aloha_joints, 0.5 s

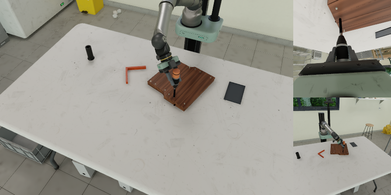R joints 11 57 33 51 10 53 -62, 800 152 928, 33 58 -74, -87 50 0, 36. Torso joints 400. Base. Camera 1634 403 1849, -56 -29 -77, -42 91 -3
[0.200, 0.990, 0.572, 0.884, 0.169, 0.932, -1.084, 0.33, 0.400, 0.000, 0.000, 0.000]

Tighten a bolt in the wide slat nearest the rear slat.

[0.197, 0.994, 0.568, 0.886, 0.164, 0.927, -1.086, 0.24, 0.400, 0.000, 0.000, 0.000]
